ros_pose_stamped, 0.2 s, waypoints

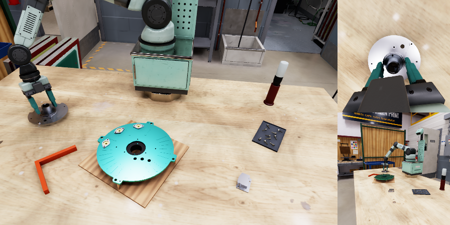R 258 -463 42, 14 20 -97, 80 -60 -1, 58. Camera 916 107 600, -78 -6 -62, -11 99 3
pose: {position: {x: 0.2578, y: -0.4627, z: 0.0417}, orientation: {x: -0.887, y: -0.444, z: -0.109, w: 0.058}}
gripper: {position: 0.0585}

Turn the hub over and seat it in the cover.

pose: {position: {x: 0.2567, y: -0.4621, z: 0.0391}, orientation: {x: -0.887, y: -0.444, z: -0.109, w: 0.058}}
